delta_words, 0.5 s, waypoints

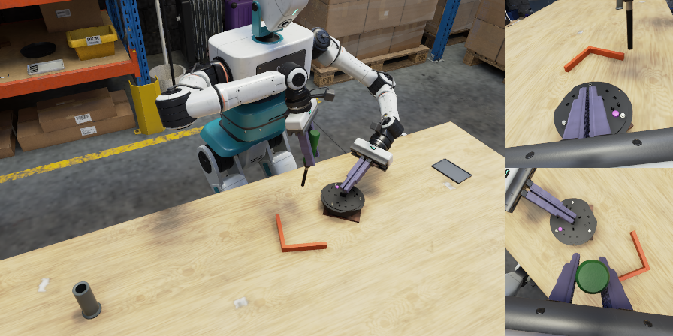R 174 714 881, 28 96 -8, -41 4 -91, 30. L 295 850 898, -63 44 -64, -71 1 71, 3. Base. Camera 927, 0 65 76, 100 0 0

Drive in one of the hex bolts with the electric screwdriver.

R right 92 down 7 away 56 tipnear 3 ccw 16 tipright 4 close 30 L right 0 open 3 B500500500
